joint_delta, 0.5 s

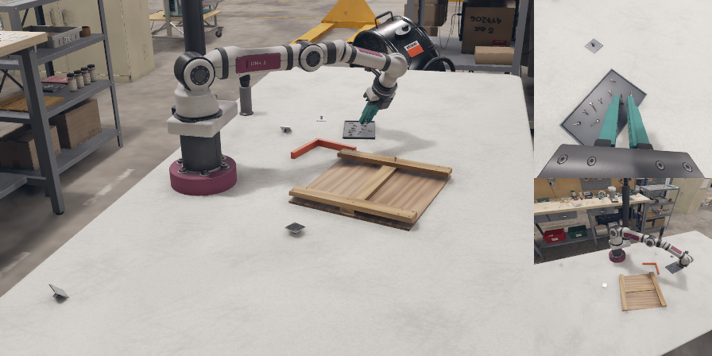R joints -42 85 24 10 89 53, 332 490 788, -39 43 -82, 74 67 0, 13. Camera 624 -1317 1419, -30 86 -41, 95 31 -4

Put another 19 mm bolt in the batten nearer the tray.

R500523473498504500499
